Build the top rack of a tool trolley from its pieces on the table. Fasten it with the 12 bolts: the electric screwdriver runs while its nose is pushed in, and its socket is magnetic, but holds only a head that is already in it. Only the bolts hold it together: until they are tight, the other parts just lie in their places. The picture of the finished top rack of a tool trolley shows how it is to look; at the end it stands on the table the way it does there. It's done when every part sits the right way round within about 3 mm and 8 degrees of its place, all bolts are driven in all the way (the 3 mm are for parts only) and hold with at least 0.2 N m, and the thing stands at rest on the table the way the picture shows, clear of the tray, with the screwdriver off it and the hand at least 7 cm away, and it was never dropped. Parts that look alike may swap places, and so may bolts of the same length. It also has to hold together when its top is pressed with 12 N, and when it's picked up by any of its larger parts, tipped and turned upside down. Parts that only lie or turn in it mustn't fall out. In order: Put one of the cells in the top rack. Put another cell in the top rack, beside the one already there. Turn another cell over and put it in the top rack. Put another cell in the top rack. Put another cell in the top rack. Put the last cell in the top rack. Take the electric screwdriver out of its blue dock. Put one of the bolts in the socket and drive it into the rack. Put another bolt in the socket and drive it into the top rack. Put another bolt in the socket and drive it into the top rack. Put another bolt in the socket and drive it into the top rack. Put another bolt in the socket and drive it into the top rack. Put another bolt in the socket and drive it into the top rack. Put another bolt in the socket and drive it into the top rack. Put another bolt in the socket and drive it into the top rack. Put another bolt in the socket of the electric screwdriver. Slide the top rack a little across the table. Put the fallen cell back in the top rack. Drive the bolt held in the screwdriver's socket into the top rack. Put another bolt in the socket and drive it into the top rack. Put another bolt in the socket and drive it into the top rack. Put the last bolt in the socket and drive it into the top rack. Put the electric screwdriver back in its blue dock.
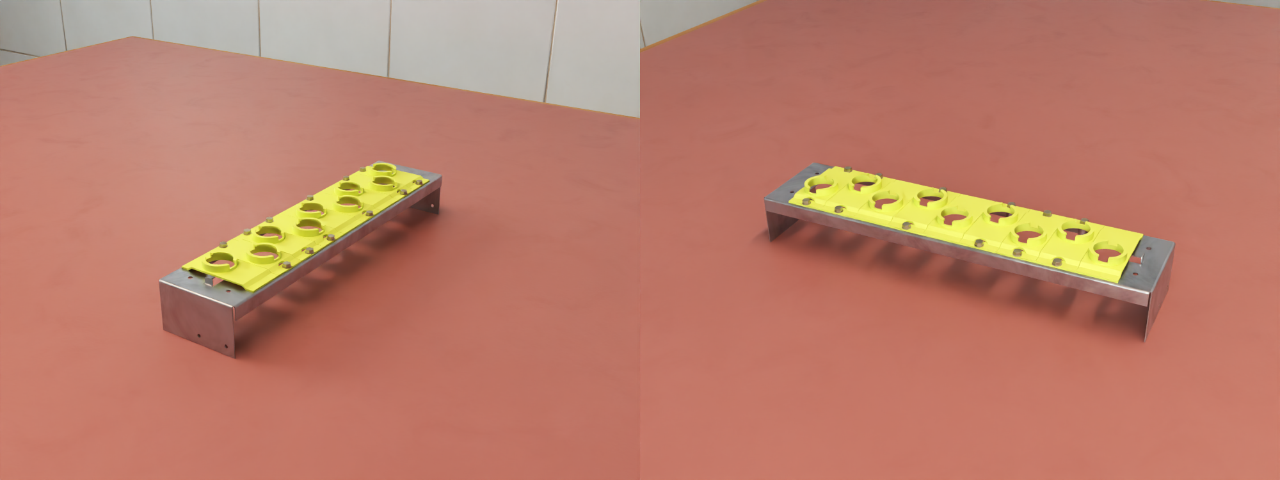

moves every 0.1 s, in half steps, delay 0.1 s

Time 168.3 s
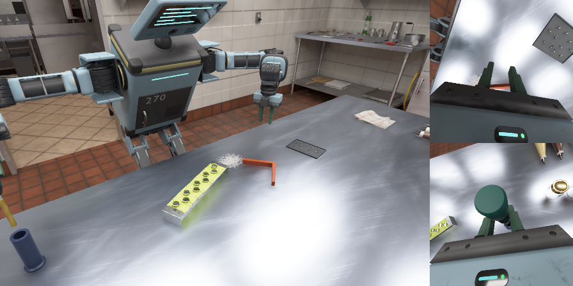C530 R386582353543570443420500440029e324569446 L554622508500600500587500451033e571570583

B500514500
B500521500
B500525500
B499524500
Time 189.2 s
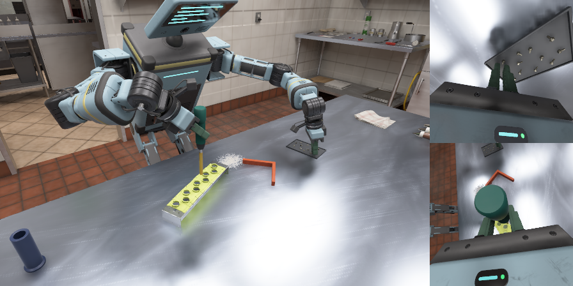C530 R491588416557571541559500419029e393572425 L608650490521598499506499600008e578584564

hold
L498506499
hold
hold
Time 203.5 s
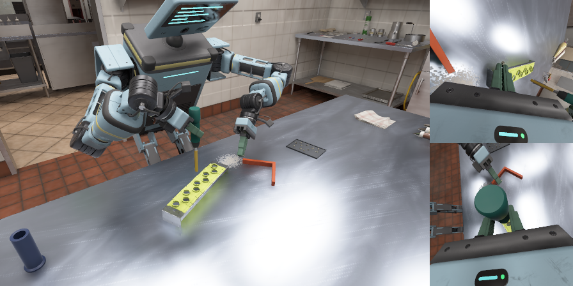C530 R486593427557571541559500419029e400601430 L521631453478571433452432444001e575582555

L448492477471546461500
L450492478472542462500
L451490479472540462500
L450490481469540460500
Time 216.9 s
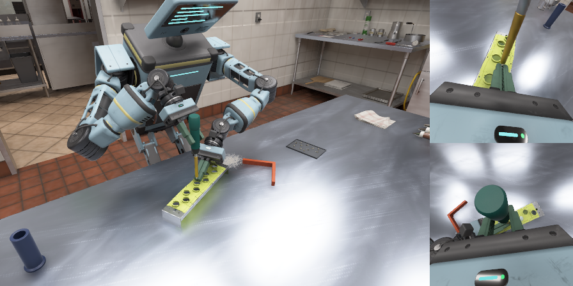C530 R486598423553570453433501425029e397605432 L484637425465545418408500539001e553590524

R499500497
R502500497500498500500
R503500499499484502500
R503500502499470502500
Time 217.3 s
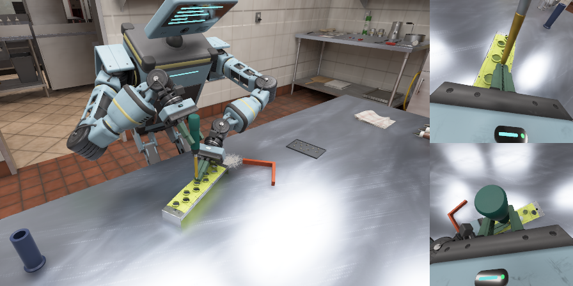C530 R486598422554571455435501424029e396605432 L484637425465545418408500539001e553590524

R501500503500466500500
R501500503500464500500
R502500504500464500500
R502500504499466502500
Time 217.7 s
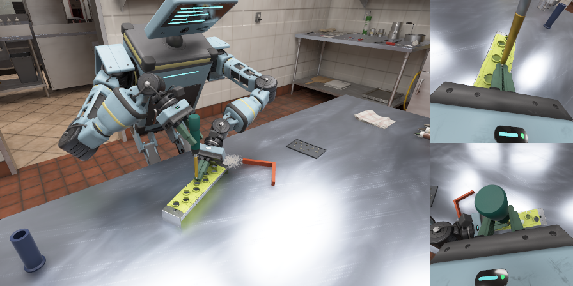C530 R487599423564571471458501409029e390605432 L484637425465545418408500539001e553590524

R501496503500466500500
R501498503500464500500
R499500504498464499500
R499502504498466499500
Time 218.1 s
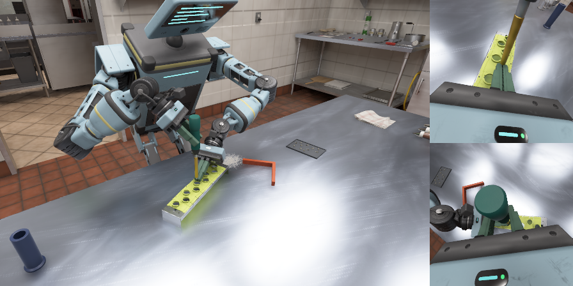C530 R487599424570571489484501401029e386604432 L484637425465545418408500539001e553590524

R501502503500466500500
R501504503499466502500
R501502503499464502500
R499502502500464500500
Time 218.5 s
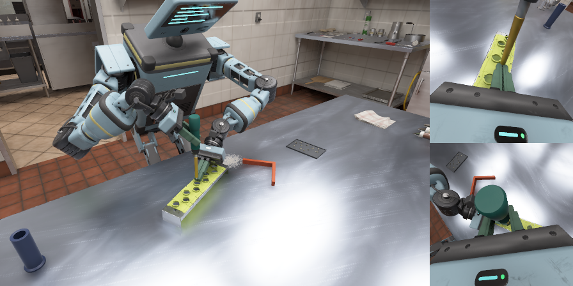C530 R487599425571571507510500401029e385604432 L484637425465545418408500539001e553590524

R499500502500466500500
R498500503499466502500
R498500503499464502500
R498500503499464502500
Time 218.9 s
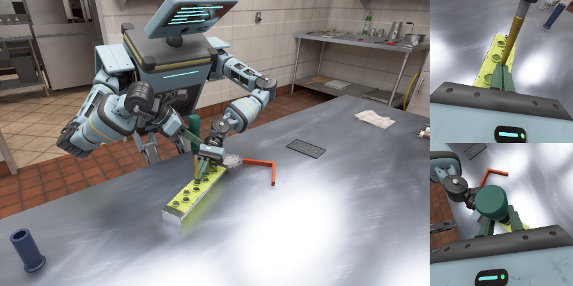C530 R487599426566570526537500407029e389603431 L484637425465545418408500539001e553590524

R499500502499466502500
R497500501500470500500
R497500501500482500500
hold
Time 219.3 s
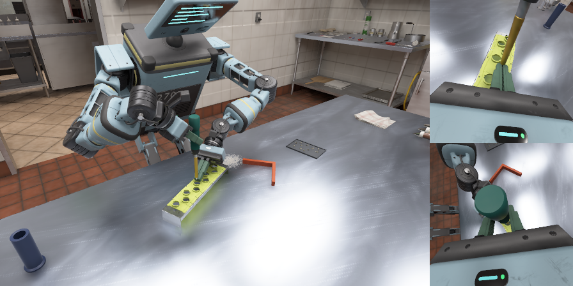C530 R486599426558570542558500419029e394601430 L484637425465545418408500539001e553590524

R501500498499506502500
R499500497499512502500
R499500497500512500500
R499500497500510500500
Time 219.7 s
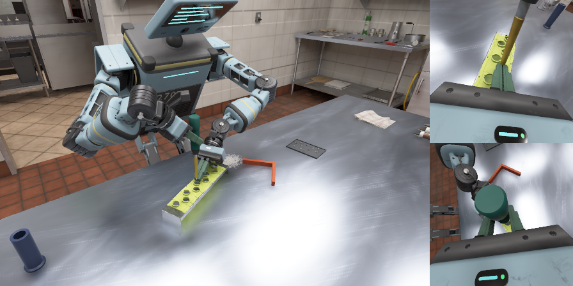C530 R486599426560570539554500416029e394601430 L484637425465545418408500539001e553590524

hold
hold
hold
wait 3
Re531532511
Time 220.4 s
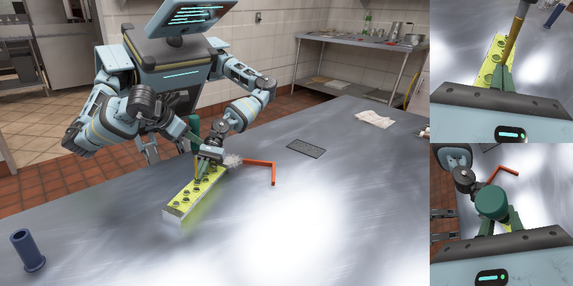C530 R486599426561570537552500414029e393602431 L484637425465545418408500539001e553590524

hold
hold
hold
hold
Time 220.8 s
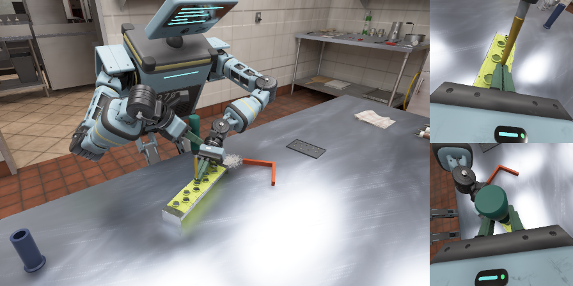C530 R486599426561570537552500414029e397606432 L484637425465545418408500539001e553590524

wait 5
L502502501
hold
hold
L502502501500500500514
L502502501500500500507
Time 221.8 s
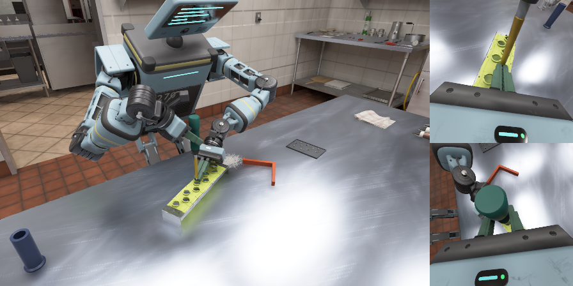C530 R486599426561570537552500414029e397606432 L484637425465545418408500539001e553590524

R500500500
hold
hold
R500494500
R499490497
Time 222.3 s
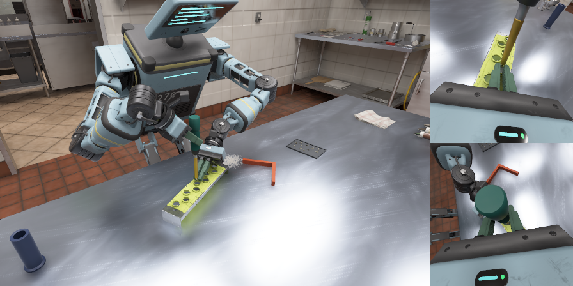C530 R486599426561571537552500414029e397606432 L484637425465545418408500539007e554590524

R499484494500502500500
R501484488499508502500
R503488481498520503500 L500506500
R512494472499536502500 L500508500
